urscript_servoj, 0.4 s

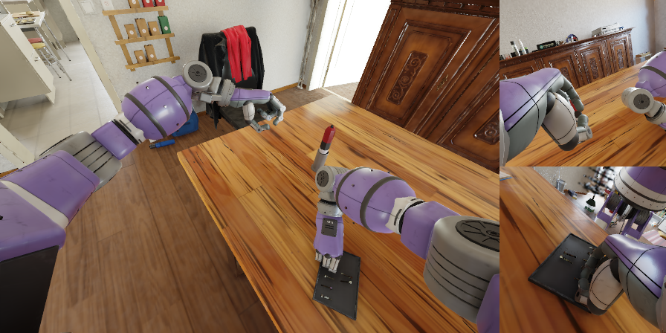R joints 94 0 -107 43 106 -103 -138, 426 -68 -1, -9 -22 -97, -99 -10 12, 0, tips 18 39 106, 20 52 108, 6 44 69, -10 41 60. L joints 73 49 -35 82 111 -60 -32, 580 188 248, 1 -56 -83, -67 61 -42, 2, tips 18 -34 106, 18 -59 108, 6 -43 74, -10 -40 66. Torso joints 431. Base. Head 28 46. Camera 158 37 555, 62 32 -72, 46 -89 0
servoj([1.6360, 0.0051, -1.8679, 0.7467, 1.8522, -1.8043, -2.4107]) # right
rq_move(255) # right
set_thumb([0.018, 0.039, 0.106]) # right
set_index([0.020, 0.052, 0.108]) # right
set_middle([0.006, 0.044, 0.069]) # right
set_ring([-0.010, 0.041, 0.060]) # right
servoj([1.2733, 0.8616, -0.6040, 1.4282, 1.9338, -1.0527, -0.5567]) # left
rq_move(250) # left
set_thumb([0.018, -0.034, 0.106]) # left
set_index([0.018, -0.059, 0.108]) # left
set_middle([0.006, -0.043, 0.074]) # left
set_ring([-0.010, -0.040, 0.066]) # left
set_torso([0.431])
set_base([0.000, 0.000, 0.0000])
set_head([0.4807, 0.7973])

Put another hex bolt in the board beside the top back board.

servoj([1.6843, 0.0343, -1.8974, 0.8296, 1.9102, -1.7994, -2.3699]) # right
set_thumb([0.018, 0.040, 0.106]) # right
set_index([0.020, 0.050, 0.107]) # right
set_middle([0.006, 0.044, 0.068]) # right
set_ring([-0.010, 0.041, 0.061]) # right
servoj([1.2737, 0.8624, -0.6038, 1.4303, 1.9330, -1.0516, -0.5544]) # left
set_base([0.000, 0.000, -0.0003])
